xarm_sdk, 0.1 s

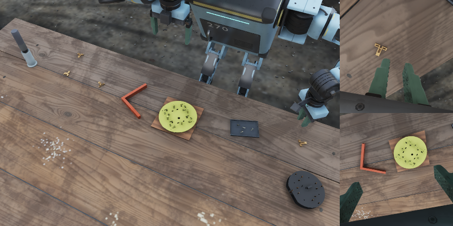R 415 -120 376, 0 0 -100, 0 100 0, 110. L 365 391 116, 0 0 -100, -77 -64 0, 22. Base. Camera 1140 252 1068, -51 -27 -82, -44 90 -3
right.set_servo_cartesian([414.9, -120.1, 376.5, -179.9, 0.1, 180.0])
right.set_gripper_position(850)
left.set_servo_cartesian([364.7, 390.8, 116.3, 179.9, 0.0, -50.5])
left.set_gripper_position(166)
base.move(0.0, 0.0, 0.0)

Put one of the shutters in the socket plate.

right.set_servo_cartesian([415.0, -120.1, 376.4, -179.9, 0.1, 180.0])
left.set_servo_cartesian([373.8, 419.8, 78.3, 179.9, 0.0, -58.0])
base.move(0.0, -0.2, 0.0)
